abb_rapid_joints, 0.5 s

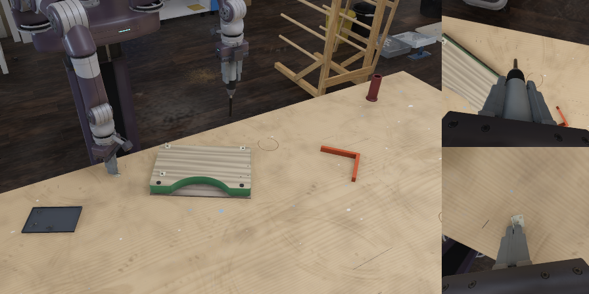R joints -12 79 8 87 0 7 147, 437 -108 15, 0 0 -100, 71 -71 0, 0. L joints 20 42 7 102 0 29 -20, 449 329 251, 0 0 -100, 0 100 0, 32. Torso joints 835. Base. Camera 1493 -245 899, -70 36 -62, 46 89 -1
T_ROB_R: MoveAbsJ [-12.1,78.7,7.9,86.6,0.2,6.7,147.2], vmax, fine, tool0;
T_ROB_R: g_MoveTo 0.3;
T_ROB_L: MoveAbsJ [19.9,41.8,7.0,102.2,0.2,28.9,-20.2], vmax, fine, tool0;
T_ROB_L: g_MoveTo 31.8;
Set_torso [835.5];
Set_base [0.0,0.0,0.0];

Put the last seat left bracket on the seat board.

T_ROB_R: MoveAbsJ [-12.2,71.9,8.2,90.9,1.2,11.4,121.4], vmax, fine, tool0;
T_ROB_R: g_MoveTo 0.0;
T_ROB_L: MoveAbsJ [19.9,41.7,7.0,102.2,0.2,29.0,-20.2], vmax, fine, tool0;
T_ROB_L: g_MoveTo 22.1;
Set_base [0.1,0.0,0.0];
